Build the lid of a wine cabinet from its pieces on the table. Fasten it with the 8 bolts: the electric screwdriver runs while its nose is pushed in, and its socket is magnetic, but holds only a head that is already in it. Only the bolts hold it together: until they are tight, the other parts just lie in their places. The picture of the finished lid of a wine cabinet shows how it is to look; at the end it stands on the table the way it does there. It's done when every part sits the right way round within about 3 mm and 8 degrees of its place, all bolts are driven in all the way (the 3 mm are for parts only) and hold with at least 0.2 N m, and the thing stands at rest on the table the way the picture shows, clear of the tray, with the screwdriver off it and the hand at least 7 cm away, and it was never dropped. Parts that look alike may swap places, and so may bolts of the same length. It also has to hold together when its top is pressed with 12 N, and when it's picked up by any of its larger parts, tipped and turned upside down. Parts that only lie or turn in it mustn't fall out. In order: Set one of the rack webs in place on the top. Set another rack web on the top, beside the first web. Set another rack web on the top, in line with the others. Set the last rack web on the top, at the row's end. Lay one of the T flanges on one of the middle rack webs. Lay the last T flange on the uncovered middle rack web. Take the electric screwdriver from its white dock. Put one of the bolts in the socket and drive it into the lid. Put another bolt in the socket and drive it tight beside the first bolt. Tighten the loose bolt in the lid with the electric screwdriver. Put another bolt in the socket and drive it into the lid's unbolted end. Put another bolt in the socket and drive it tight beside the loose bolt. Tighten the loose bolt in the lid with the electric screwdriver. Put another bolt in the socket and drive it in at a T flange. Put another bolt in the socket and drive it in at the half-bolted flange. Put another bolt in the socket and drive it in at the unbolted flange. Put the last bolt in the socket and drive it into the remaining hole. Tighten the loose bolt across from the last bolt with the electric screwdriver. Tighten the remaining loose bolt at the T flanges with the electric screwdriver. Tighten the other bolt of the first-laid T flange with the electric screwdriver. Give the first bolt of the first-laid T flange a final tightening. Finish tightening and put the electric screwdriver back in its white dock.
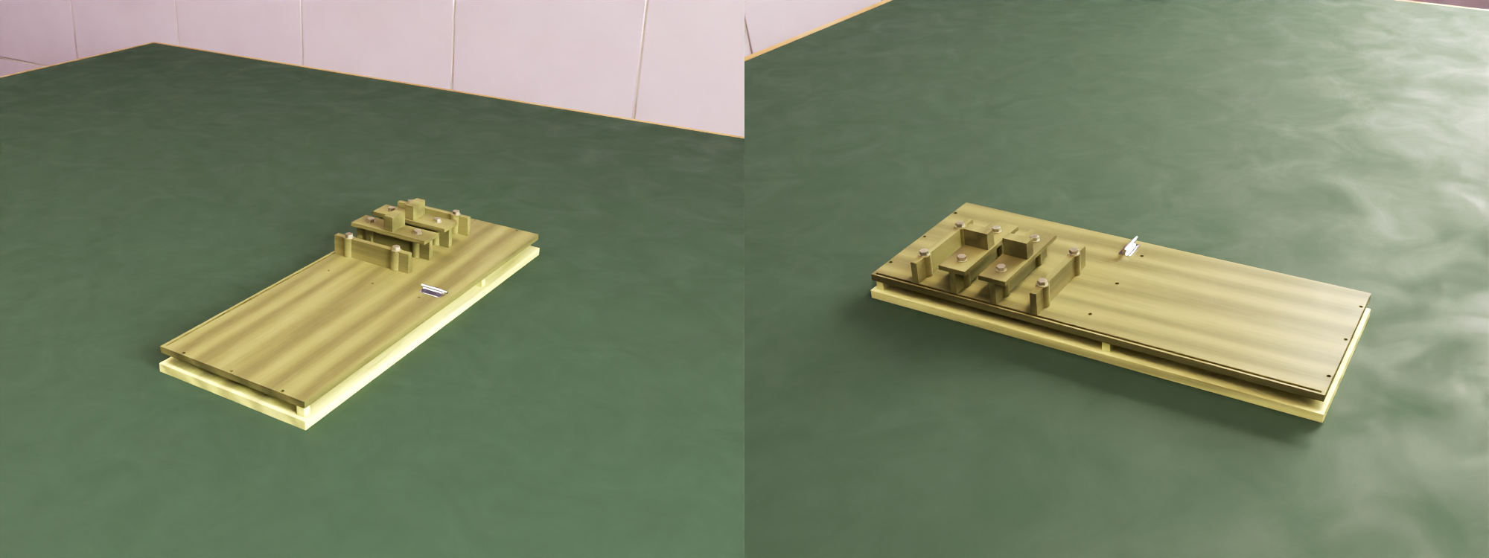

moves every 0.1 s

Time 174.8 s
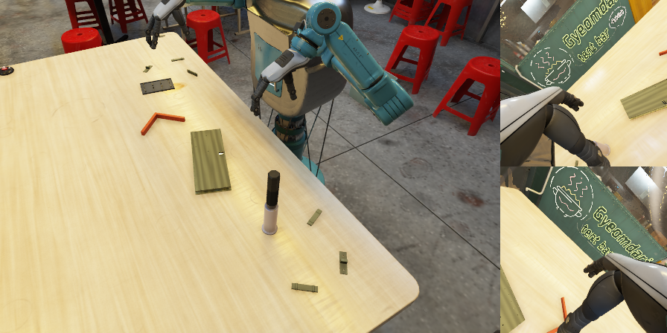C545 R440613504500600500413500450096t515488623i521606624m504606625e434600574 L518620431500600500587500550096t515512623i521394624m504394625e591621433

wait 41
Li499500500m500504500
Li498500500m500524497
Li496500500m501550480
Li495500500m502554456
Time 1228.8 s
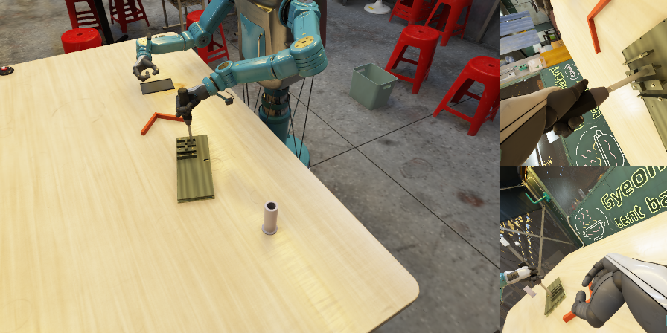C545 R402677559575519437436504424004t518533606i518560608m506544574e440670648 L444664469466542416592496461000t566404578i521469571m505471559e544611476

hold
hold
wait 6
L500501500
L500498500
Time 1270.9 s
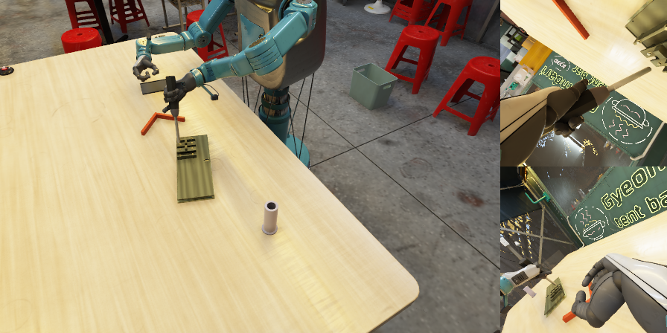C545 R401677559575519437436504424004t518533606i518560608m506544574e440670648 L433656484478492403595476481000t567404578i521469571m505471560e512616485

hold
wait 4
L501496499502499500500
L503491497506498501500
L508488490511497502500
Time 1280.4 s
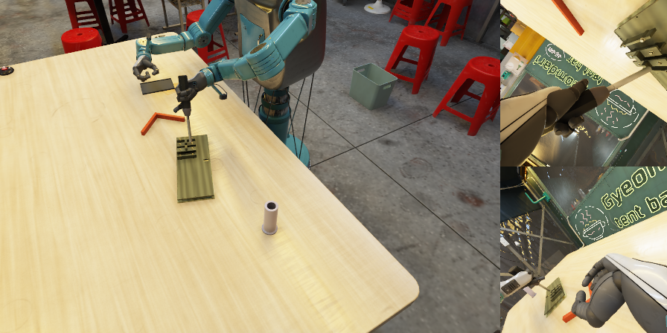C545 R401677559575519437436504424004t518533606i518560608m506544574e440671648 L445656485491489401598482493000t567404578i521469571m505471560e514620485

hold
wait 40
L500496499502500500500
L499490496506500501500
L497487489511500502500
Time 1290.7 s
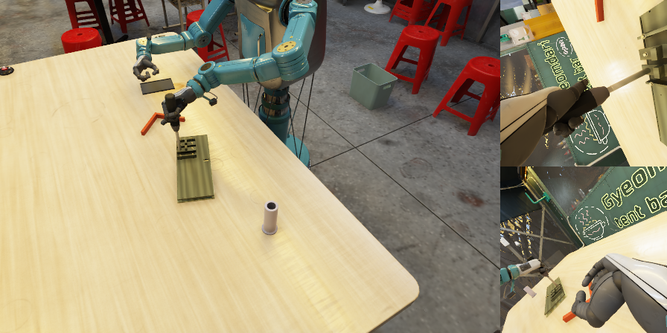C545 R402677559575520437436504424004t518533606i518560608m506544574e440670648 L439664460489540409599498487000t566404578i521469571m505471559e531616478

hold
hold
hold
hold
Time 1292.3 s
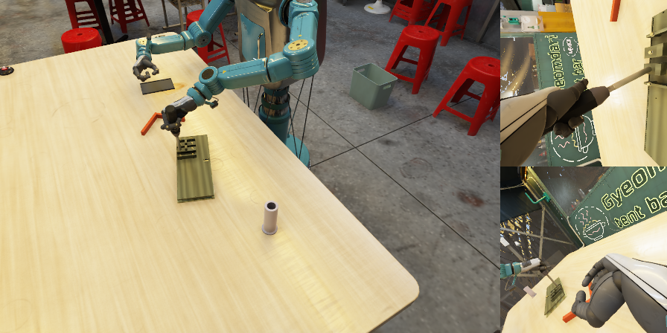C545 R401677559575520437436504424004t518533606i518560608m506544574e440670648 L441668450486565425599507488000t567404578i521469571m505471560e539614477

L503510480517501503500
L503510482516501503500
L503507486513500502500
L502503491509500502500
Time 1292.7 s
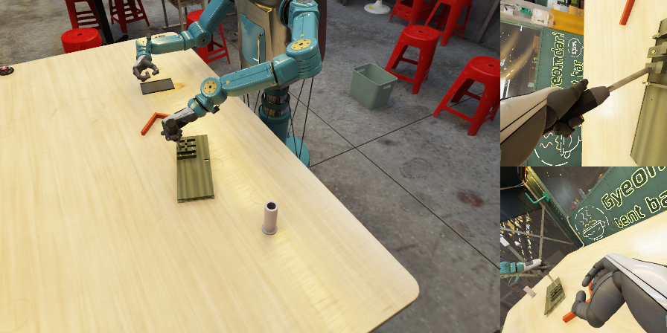C545 R401677559575520437436504424004t518533606i518560608m506544574e440670648 L442673443484578440599512490000t567404578i521469571m505471560e541613477

L501498494
L501494496
L501491497
L501489497
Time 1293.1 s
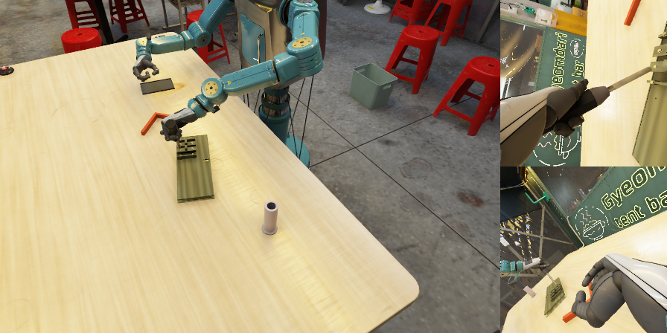C545 R401677559575520437436504424004t518533606i518560608m506544574e440670648 L442670441483579441599514489000t567404578i521469571m505471560e542612477

L501492497
L501496499
hold
hold
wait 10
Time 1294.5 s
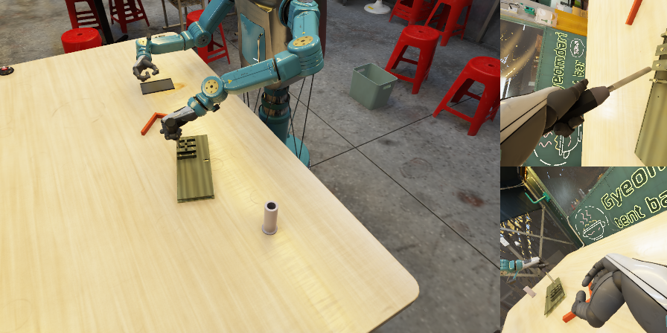C545 R401677559575520437436504424004t518533606i518560608m506544574e440670648 L442669441483579441599513490000t567404578i521469571m505471560e542611477

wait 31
L500497501
L500491502498500499500
L502486504494500499500
L504482512489500498500e506495500
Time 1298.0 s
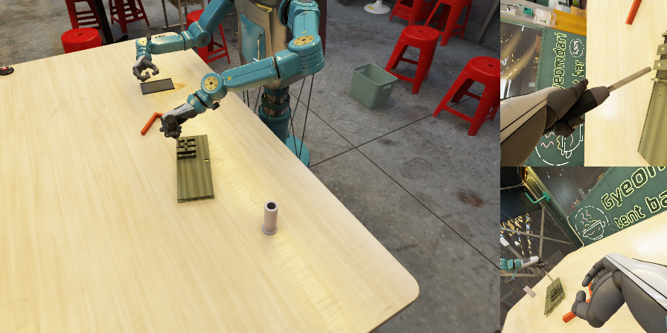C545 R401677559575519437436504424004t518533606i518560608m506544574e440670648 L443666441484577438599512489000t567404578i521469571m505471560e543610476

L507482520485500497500
L509484526483500497500
L510489528483499497500
L509492530483499497500
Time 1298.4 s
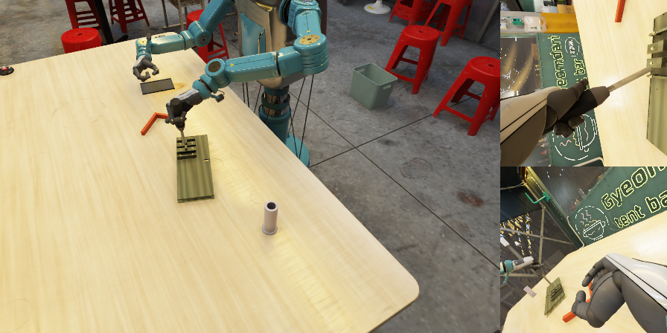C545 R401677559575519437436504424004t518533606i518560608m506544574e440669648 L446659450487561422599505487000t567404578i521469571m505471560e546610476

L508496530483499497500
L507501528485500497500
L505503523487500497500e487503500
L503507514492500498500
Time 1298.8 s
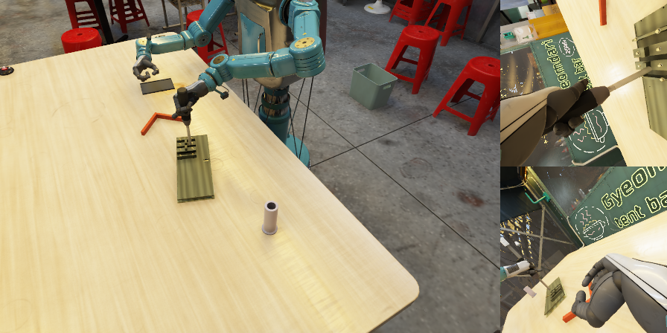C545 R401677559575520437436504424004t518533606i518560608m506544574e440670648 L449658461489542410599499487000t567404578i521469571m505471560e542612477

L501508505
L501505500
hold
hold
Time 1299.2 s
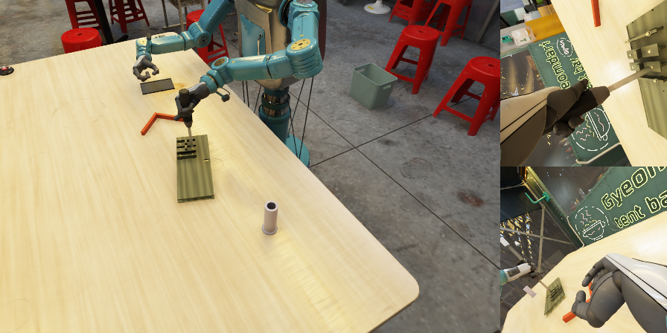C545 R401677559575520437436504424004t518533606i518560608m506544574e440670648 L450661462489539409599498487000t567404578i521469571m505471560e541613476

hold
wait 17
L500501501
L500502501
L500502500
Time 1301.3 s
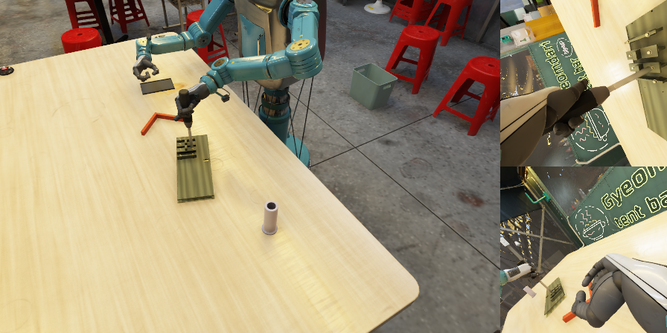C545 R401677559575520437436504424004t518533606i518560608m506544574e440670648 L449661462489540409599498487000t567404578i521469571m505471560e541613477

L500501500
L500502501
L500502501
L500503500
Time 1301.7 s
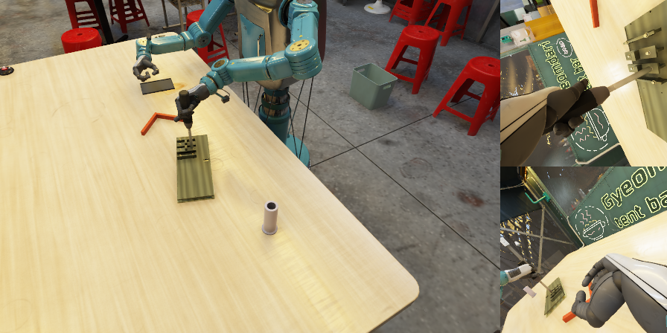C545 R401677559575520437436504424004t518533606i518560608m506544574e440670648 L449662462489540409599498487000t567404578i521469571m505471560e541614477

L500504499
L500505499
L500505499
L500505500
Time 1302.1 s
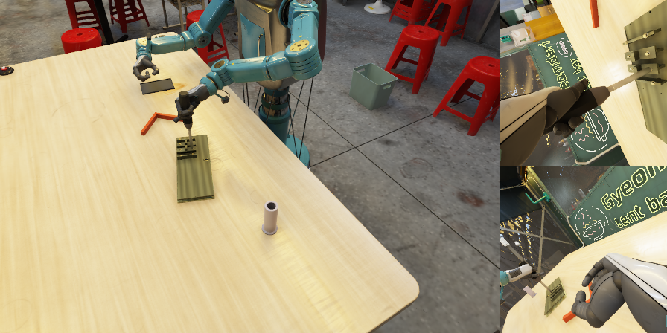C545 R401677559575520437436504424004t518533606i518560608m506544574e440670648 L449663462489540409599498487000t567404578i521469571m505471560e541614477

hold
L500504499
L500505499
hold
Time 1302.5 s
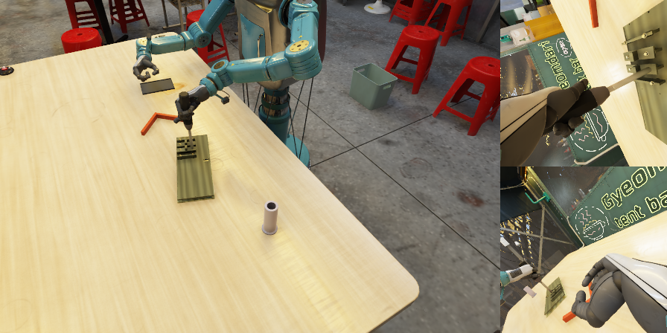C545 R402677559575519437436504424004t518533606i518560608m506544574e440670648 L449663462489540409599498487000t566404578i521469571m505471559e540614477

L500505500
hold
hold
hold
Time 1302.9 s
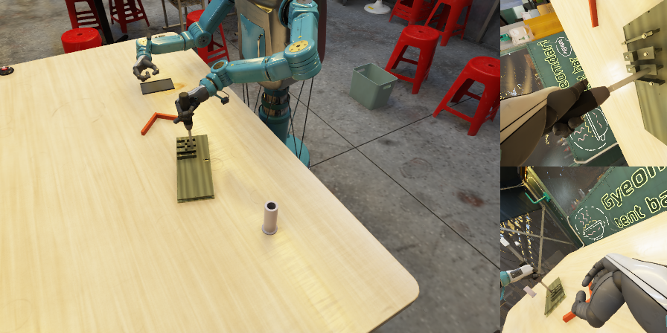C545 R402677559575519437436504424004t518533606i518560608m506544574e440670648 L449664462490540409599498488000t566404578i521469571m505471559e540614477

hold
hold
hold
L500502500
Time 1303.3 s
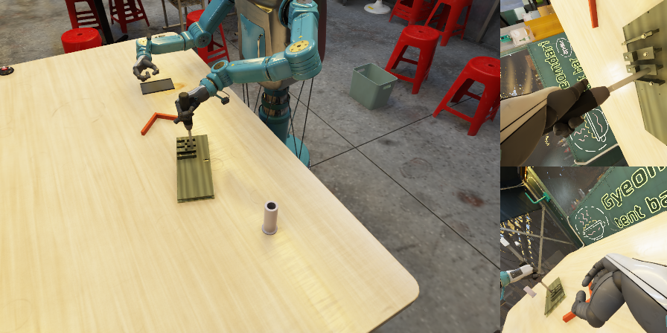C545 R402677559575519437436504424004t518533606i518560608m506544574e440670648 L449664462489540409599498487000t566404578i521469571m505471559e540614477

L500499500
L499498500
L499497501
L501499497503500501500
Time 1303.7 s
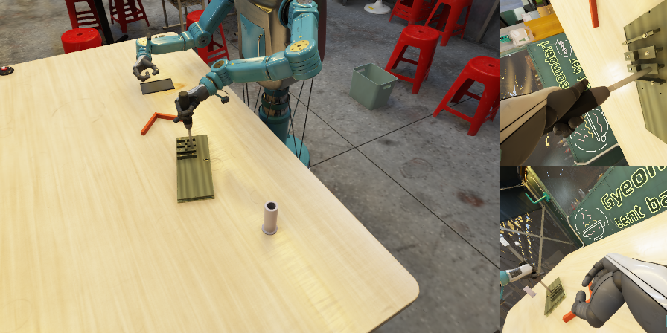C545 R401677559575519437436504424004t518533606i518560608m506544574e440671648 L449663462489541409599497487000t567404578i521469571m505471560e541614477

L503502487510500502500
L504506479515499503500
L504508477518500504500e517495500
L504509477518500504500
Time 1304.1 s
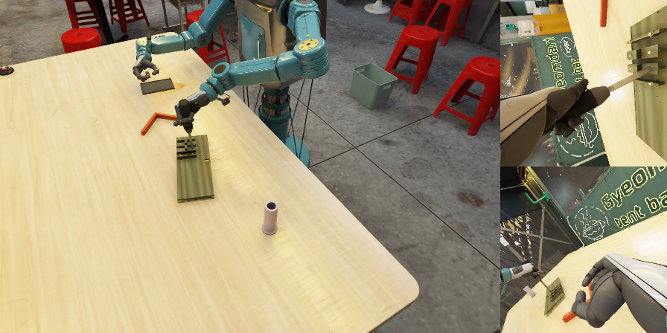C545 R401677559575520437436504424004t518533606i518560608m506544574e440670648 L450666454488558420599504488000t567404578i521469571m505471560e546613476

L504510477518500503500
L504510479517500503500
L503510481517500503500
L502508484514500503500
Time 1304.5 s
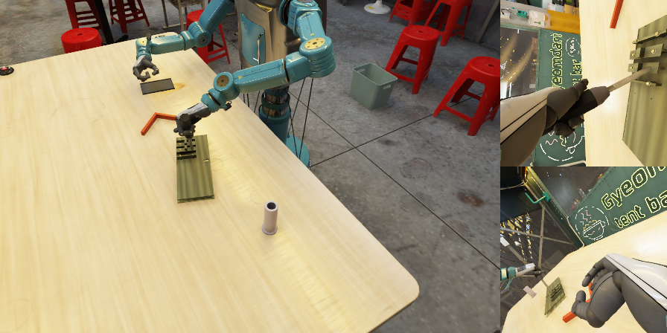C545 R401677559575520437436504424004t518533606i518560608m506544574e440670648 L452671446485575436599510490000t567404578i521469572m505471560e551612476

L502505488510500502500
L502501493507500501500
L501496496
L501493497
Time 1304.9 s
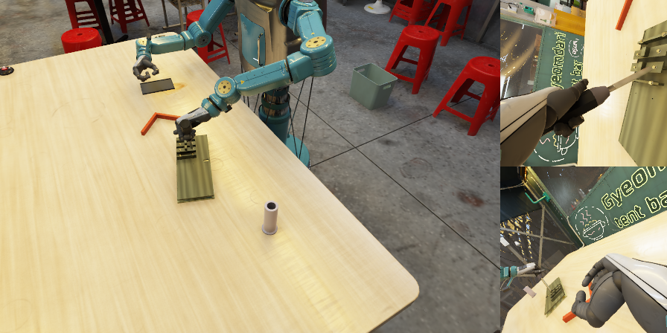C545 R401677559575520437436504424004t518533606i518560608m506544574e440670648 L452672443484580442599513490000t567404578i521469572m505471560e551611476

L501490497
L501490498
L500494499
hold
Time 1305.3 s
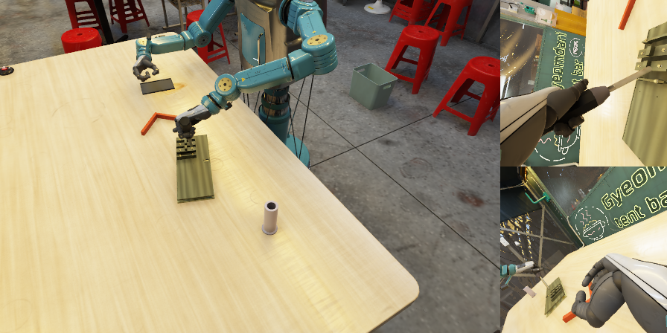C545 R401677559575520437436504424004t518533606i518560608m506544574e440670648 L453669442484580441599513491000t567404578i521469572m505471560e552610476

hold
hold
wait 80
L500497500
L499491499
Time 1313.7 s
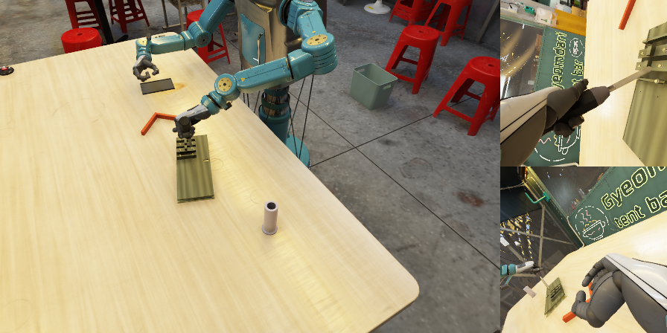C545 R401677559575520437436504424004t518533606i518560608m506544574e440670648 L452668442484579441599513490000t567404578i521469572m505471560e552610476

L497483496500498500500
L493473487498494498500
L491466478496490496500e482483501
Re500501500 L498464471495487495500
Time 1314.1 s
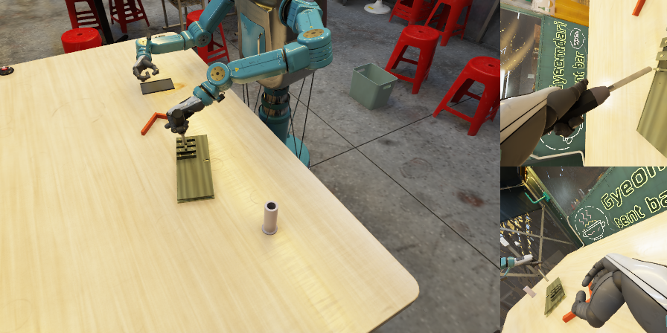C545 R401677559575519437436504424004t518533606i518560608m506544574e440669648 L450657435493577437600509500000t567404578i521469572m505471560e548606477

L509465467495485495500e489484502
Re500503501 L517468465495485495500
L521467465495485496500e497487502
R500502501500500500500e499505501 L527475465495485495500
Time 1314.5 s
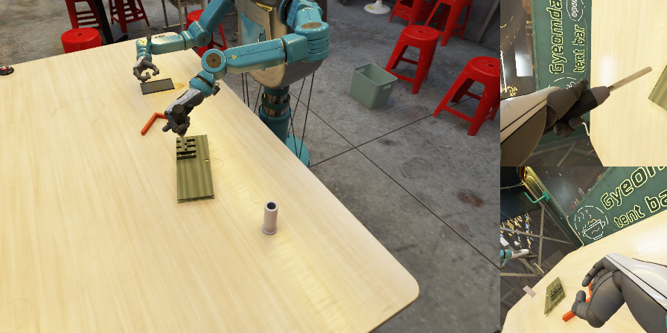C545 R401677559575519437436504424004t518533606i518560608m506544574e440669648 L458644420513572432598503521000t567404578i521469572m505471560e545601477

L530473465494486495500e501489501
Re500505501 L535481466495486494500
L534477467495486496500
L538483469495485495500
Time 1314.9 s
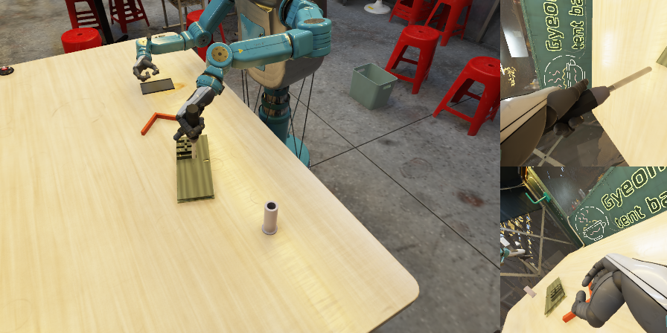C545 R401677559575520437436503424004t518533606i518560608m506544574e440670648 L473635406531566431592498540000t567404578i521469572m505471560e546598477

L539483470494485495500e504495501
R500500500e500500500 L541487471494485495500
L542489472495486495500
L542492474495485495500e503500500
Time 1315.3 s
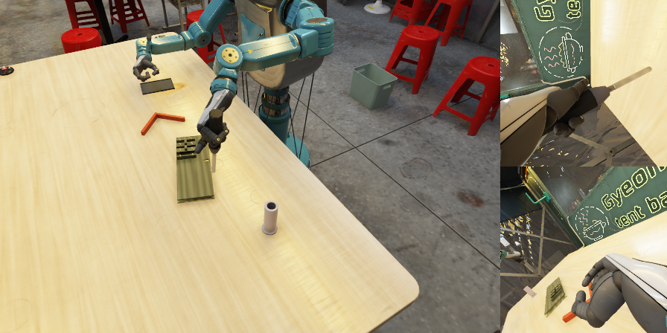C545 R401677559575520437436503424004t518533606i518560608m506544574e440670648 L492630394550557435581495559000t567404578i521469572m505471560e548598477

L543491476494485495500
L546494481494485495500
L548499484494484494500
L548504490494485494500
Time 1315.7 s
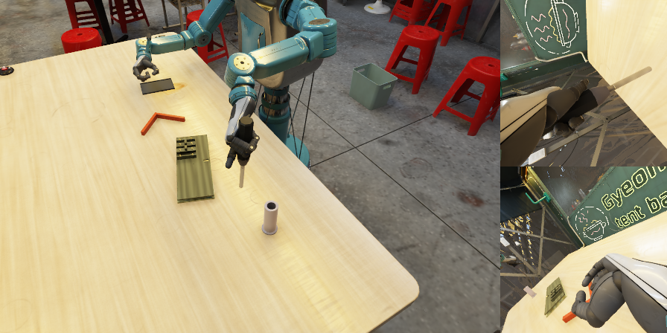C545 R401677559575519437436503424004t518533606i518560608m506544574e440669648 L512628387568547444565496576000t567404578i521469572m505471560e550599477

L546508497495486495500
L541513505496487496500
L532517509496490497500
L519519508498494498500
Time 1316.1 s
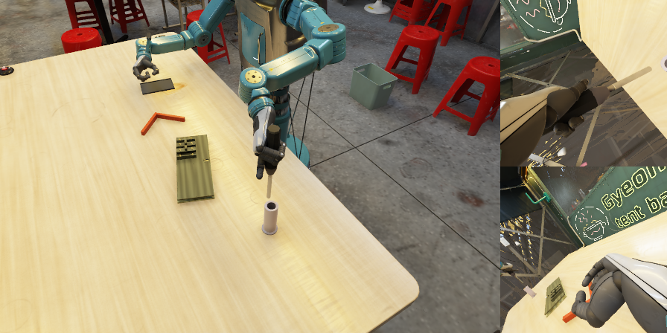C545 R401677559575519437436503424004t518533606i518560608m506544574e440669648 L528634389579539453552497585000t567404578i521469571m505471560e557603477

L509519505499497499500
L502515503500498500500
L500511502
L500505501
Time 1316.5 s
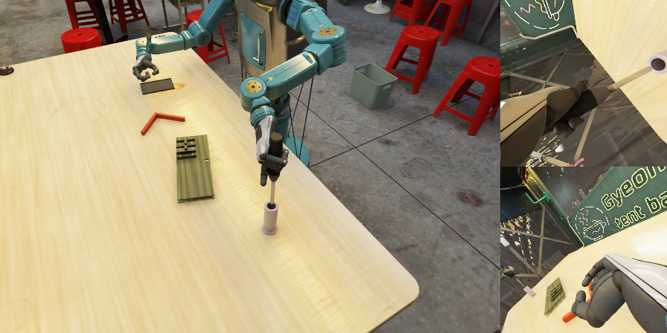C545 R401677559575520437436503424004t518533606i518560608m506544574e440669648 L529640390580538455550497587000t567404578i521469571m505471560e558605477

hold
L500500500
hold
L499499500500500501500
hold
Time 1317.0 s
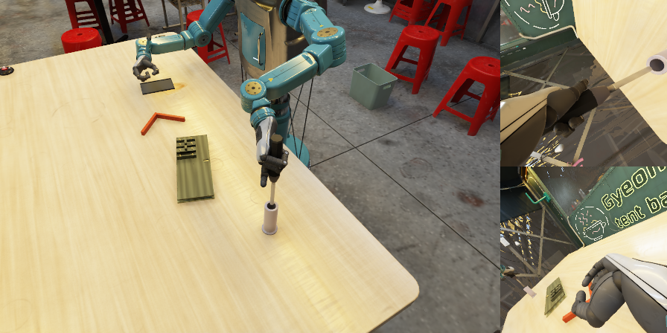C545 R401677559575520437436503424004t518533606i518560608m506544574e440669648 L529641390580539455550498587000t567404578i521469571m505471560e557605477

hold
L500499501
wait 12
L500501500
L500508501501500501500
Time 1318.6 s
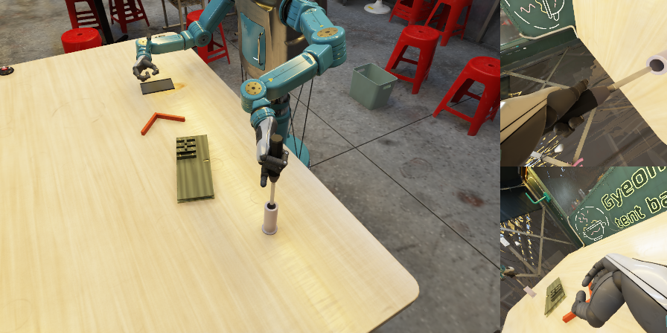C545 R401677559575519437436503424004t518533606i518560608m506544574e440669648 L529641390580539455550498587000t567404578i521469571m505471560e558605477

L500516502
L500522502
L500525501
L500525500
